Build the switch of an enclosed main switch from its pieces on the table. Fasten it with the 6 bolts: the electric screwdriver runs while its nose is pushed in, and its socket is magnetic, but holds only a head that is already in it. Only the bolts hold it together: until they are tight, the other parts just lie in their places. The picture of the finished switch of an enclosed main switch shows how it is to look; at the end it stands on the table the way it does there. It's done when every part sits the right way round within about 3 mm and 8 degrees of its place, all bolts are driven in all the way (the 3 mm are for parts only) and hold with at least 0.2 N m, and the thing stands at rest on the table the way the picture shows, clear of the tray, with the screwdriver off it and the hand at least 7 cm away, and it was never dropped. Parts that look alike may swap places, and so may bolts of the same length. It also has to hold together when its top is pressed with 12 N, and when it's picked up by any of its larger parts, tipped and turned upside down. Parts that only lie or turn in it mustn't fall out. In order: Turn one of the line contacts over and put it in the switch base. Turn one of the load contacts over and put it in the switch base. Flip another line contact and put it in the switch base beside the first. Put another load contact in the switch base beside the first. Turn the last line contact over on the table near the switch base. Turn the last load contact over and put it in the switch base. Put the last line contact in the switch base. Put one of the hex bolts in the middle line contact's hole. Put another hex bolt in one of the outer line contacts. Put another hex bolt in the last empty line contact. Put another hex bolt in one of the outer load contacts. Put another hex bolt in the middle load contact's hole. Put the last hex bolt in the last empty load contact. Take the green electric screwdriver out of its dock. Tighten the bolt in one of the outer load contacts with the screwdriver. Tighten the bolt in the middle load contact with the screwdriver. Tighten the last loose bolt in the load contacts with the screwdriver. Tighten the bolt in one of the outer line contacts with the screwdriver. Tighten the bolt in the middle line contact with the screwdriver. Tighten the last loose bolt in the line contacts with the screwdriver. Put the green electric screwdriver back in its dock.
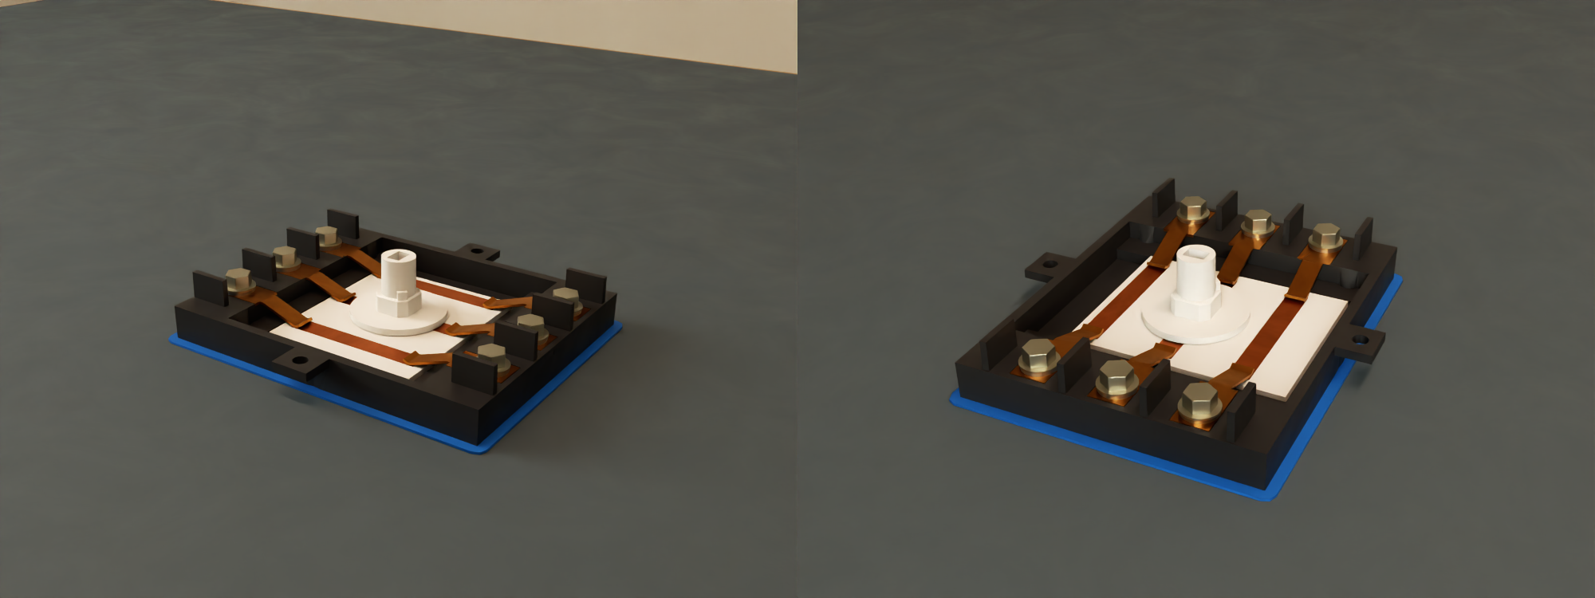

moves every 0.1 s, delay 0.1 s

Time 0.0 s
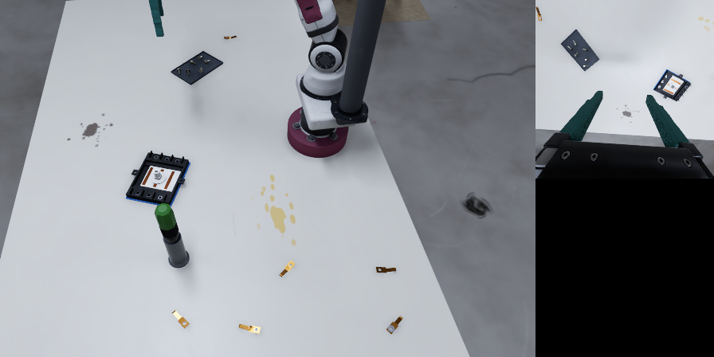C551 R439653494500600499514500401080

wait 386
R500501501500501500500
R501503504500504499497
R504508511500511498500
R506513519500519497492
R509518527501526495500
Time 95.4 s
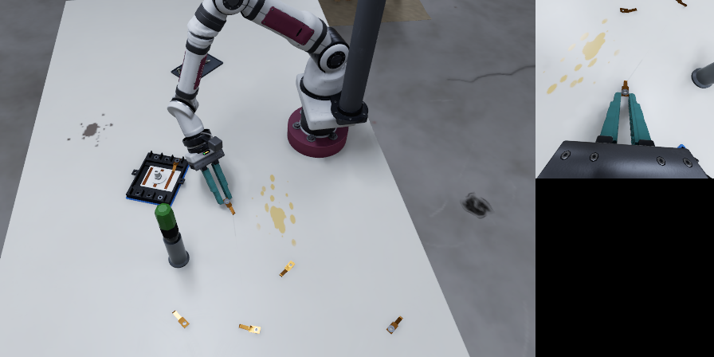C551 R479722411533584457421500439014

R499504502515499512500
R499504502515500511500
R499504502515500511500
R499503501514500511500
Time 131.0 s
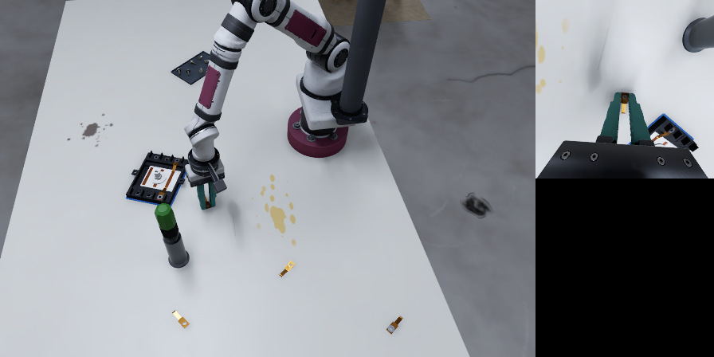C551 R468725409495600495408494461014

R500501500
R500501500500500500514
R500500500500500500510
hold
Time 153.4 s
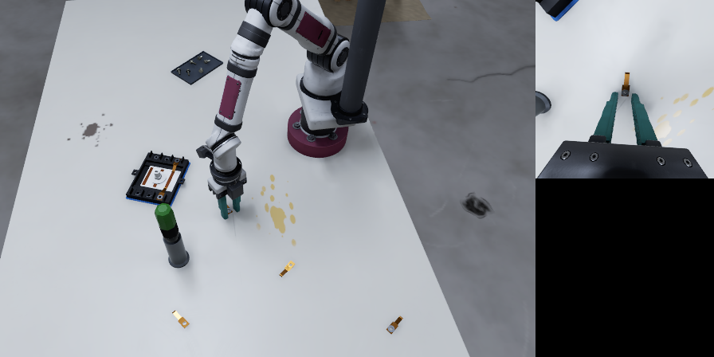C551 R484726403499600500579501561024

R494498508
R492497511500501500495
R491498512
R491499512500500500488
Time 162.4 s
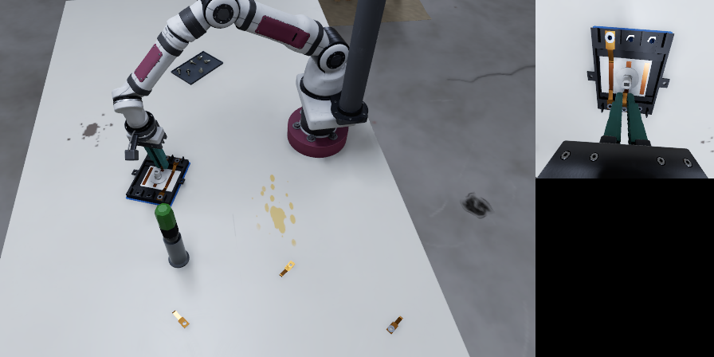C551 R437721439510599510403507525008

R501504500
R500503500500500501500
R500503500
hold
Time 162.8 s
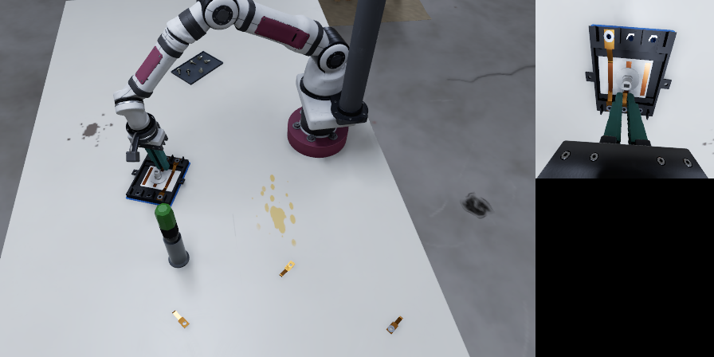C551 R437723439509599510403506525008

R499501501
hold
R499501502
hold
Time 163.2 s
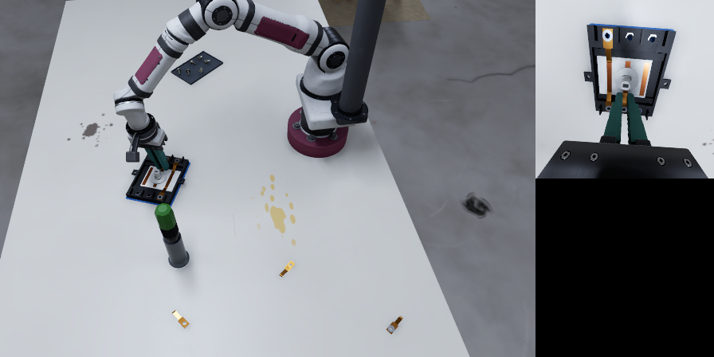C551 R437723439509599510403506525008

R499500501500500501500
R499500501501500503500
R500500500501500504500
R500500500501500504500
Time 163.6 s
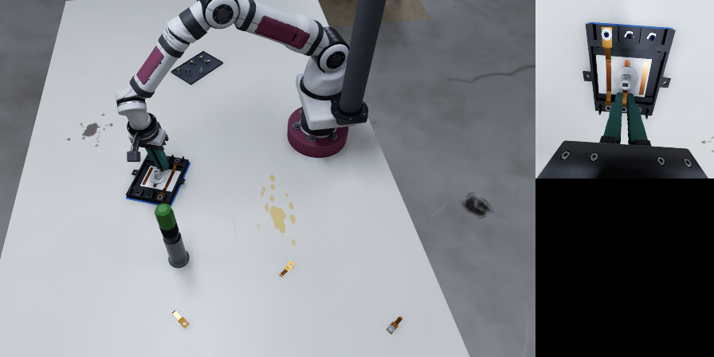C551 R437723439507599511403504526008

R500500500501500503500
hold
R500500500500500501515
R500500500500500500507
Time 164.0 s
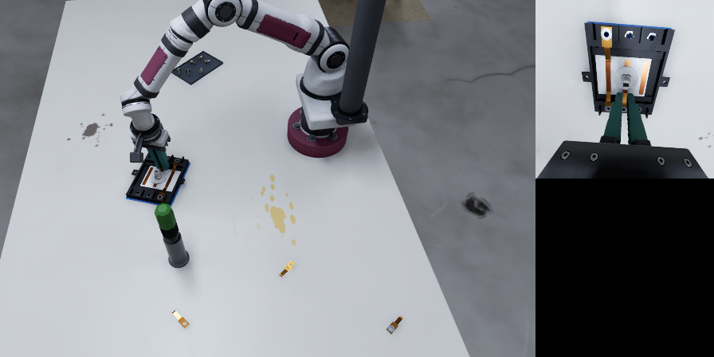C551 R437723440503599512403500526008

R500500500500500500500
hold
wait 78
R500499500
R500496500
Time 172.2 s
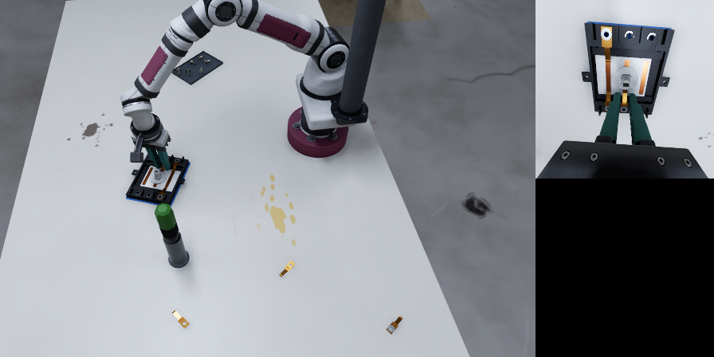C551 R437723440503599512403500526015

R500491500
R502486498499500500504
R507481494498499498500
R515479488495498497500
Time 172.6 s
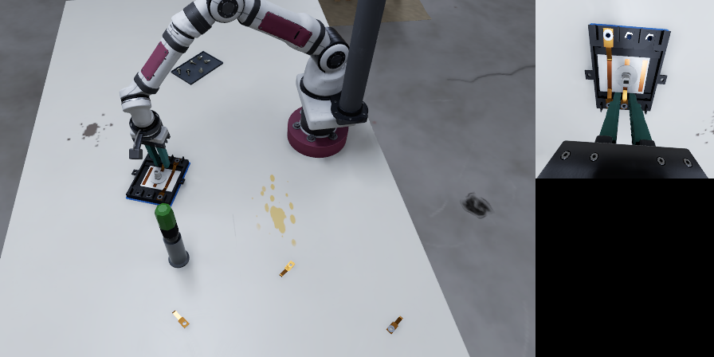C551 R437718439503599511403500525019

R525481480492496495500
R534483474489495493500
R539485471488494492500
R540488469487494492505
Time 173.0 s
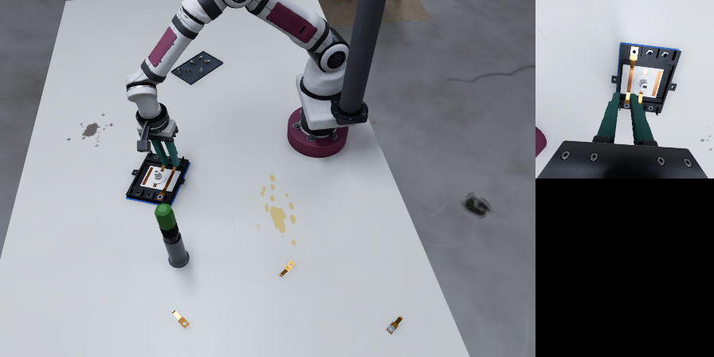C551 R449710430509600499402509519019

R541489468486494491500
R542490467486494491503
R542492467486494492500
R542493467486494492500
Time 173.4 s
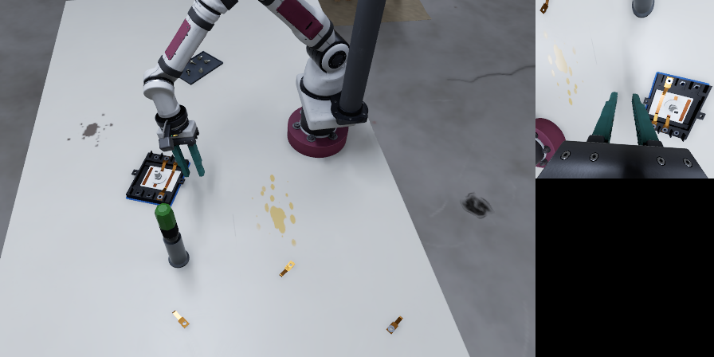C551 R466706416521596482403522507027

R541494468486494492500
R541495468487494492505
R542495467487493493500
R543496467487493493503
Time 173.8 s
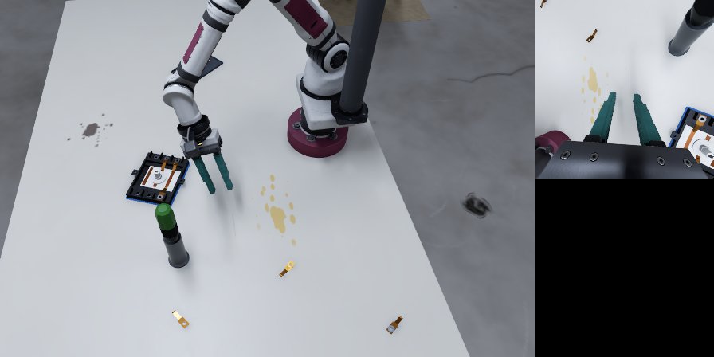C551 R484703402532589467405531493032

R543497467487493493500
R542498467488493494503
R541499467488493495500
R542500468488493496503
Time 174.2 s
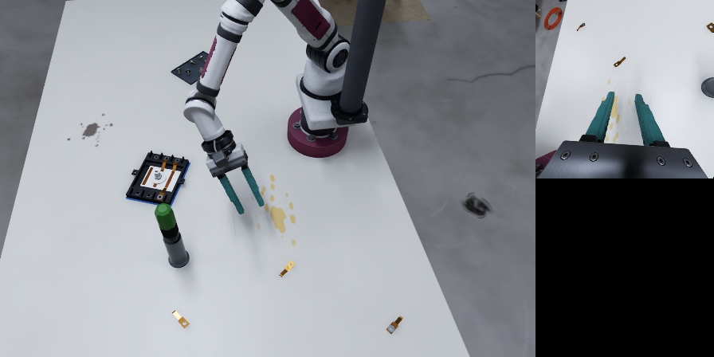C551 R502702388542580457409536477038

R542501467489493496500
R542502468489493497503
R542503468489493498500
R542504468489492498500
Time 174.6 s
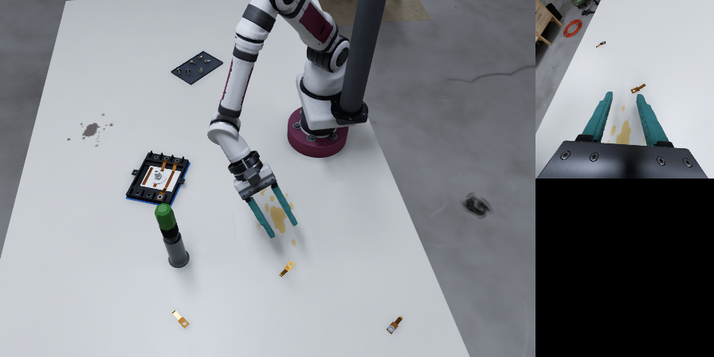C551 R517703376549572451413535464044

R542504468489492499500
R542505469489493500505
R542506468489494501500
R542507467488494501503
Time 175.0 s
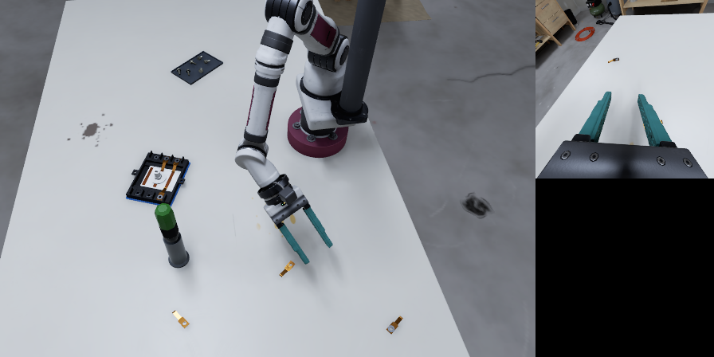C551 R537705360556564447419528448049

R541508468488494502500
R540510468488495503503
R540512468488496503500
R540514469489496503500
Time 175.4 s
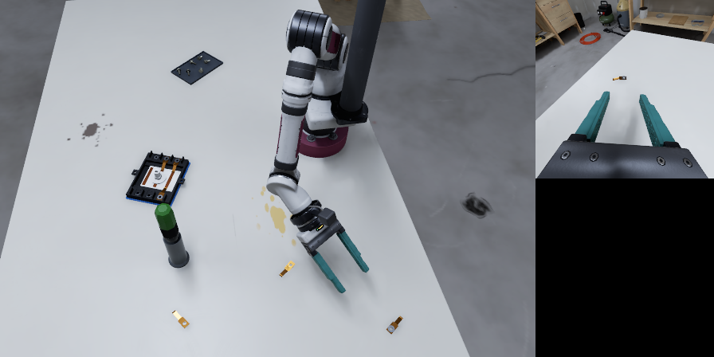C551 R555709346558557442423516438055

R538515471489496503500
R534517475490497503503
R525517482493499502500
R516514489495500502500
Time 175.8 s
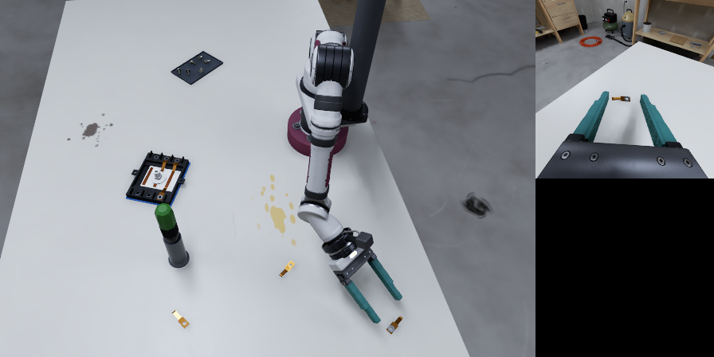C551 R569715335559552438426505433058

R507509495497500501500
hold
hold
R500501500
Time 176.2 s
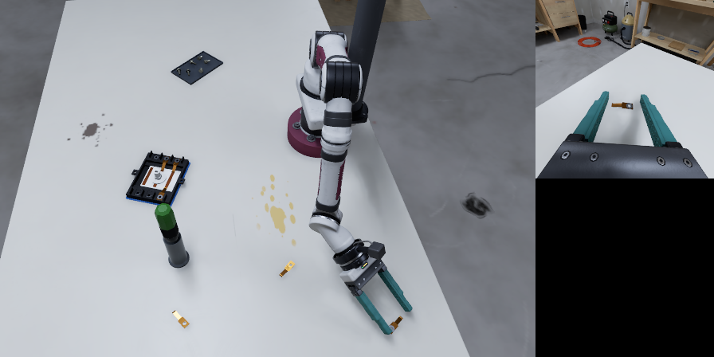C551 R573719332559550436426500432058

hold
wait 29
R500501500
R500502500
R501505500500499500497
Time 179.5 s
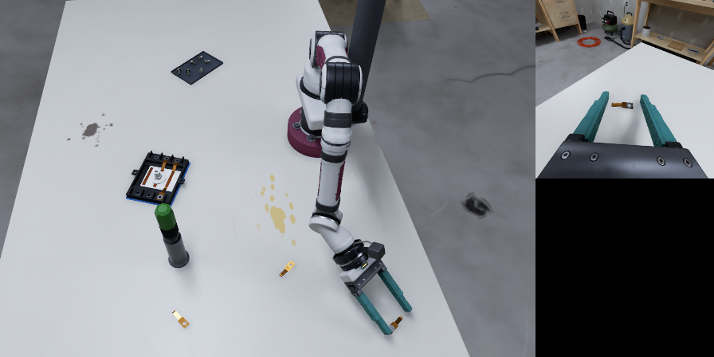C551 R573719332559550436426500432058

R502509500
R502510500500499500506
R501509500
R500507500
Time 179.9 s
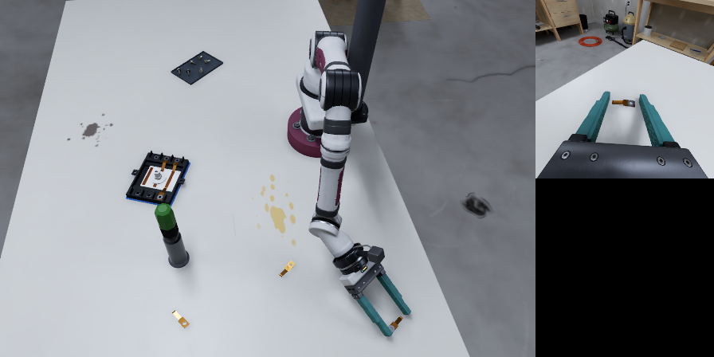C551 R573723332560550437427500431054

R500504501
R500502501
R500501500
hold
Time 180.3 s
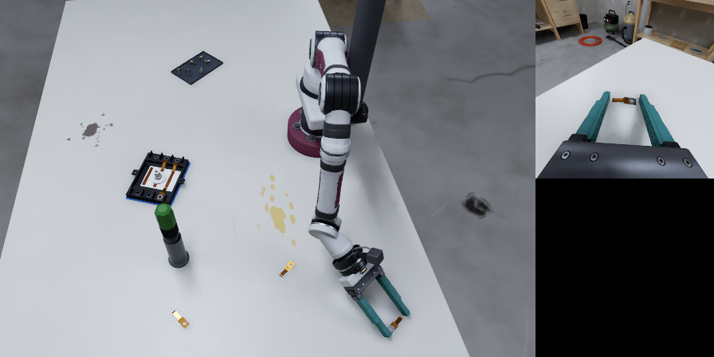C551 R573724333560550437427500431054

R500500500500500500496
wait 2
R500500500500500500496
hold
R500500500500500500496
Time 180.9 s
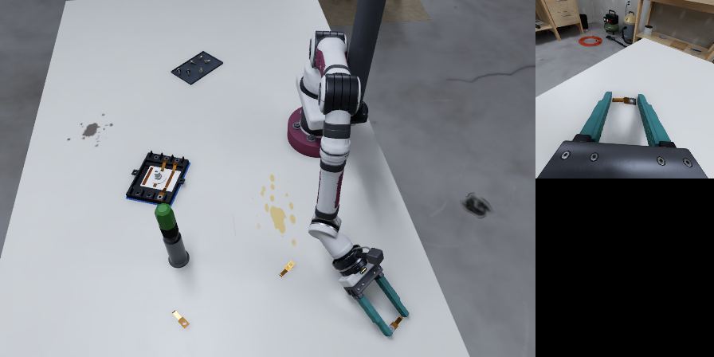C551 R573724333560550437427500431047

hold
R500500500500500500496
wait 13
R500499500
R498495501
R495490503501501500500
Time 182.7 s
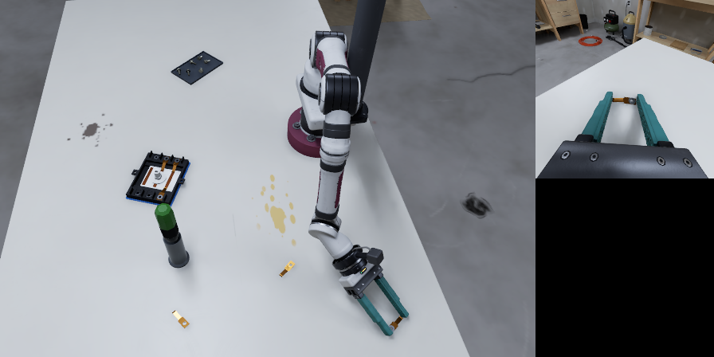C551 R573724333560550437427500431044

R487488509501502500500
R475488517502504500500
R465491524503506500500
R459494529504508499500
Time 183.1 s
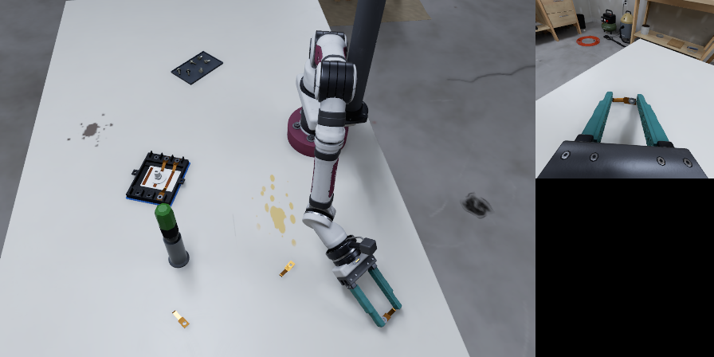C551 R567720337557551436425501434044

R456496531504509499500
R455497532503511499500
R455498533503512499500
R455498533503512499500
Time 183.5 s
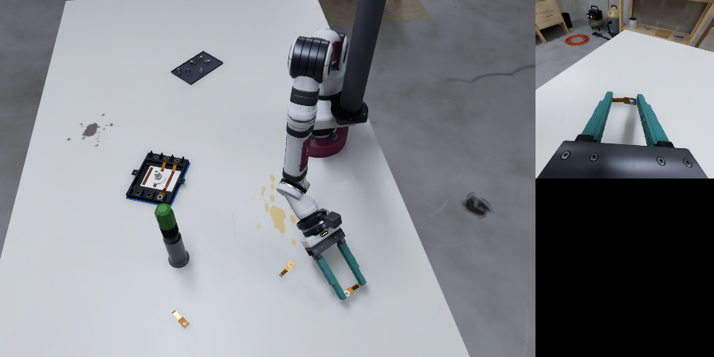C551 R547717352548553430415506447044

R454499532503513499500
R454500532503514499500
R455500532502515499500
R455500532501516499500
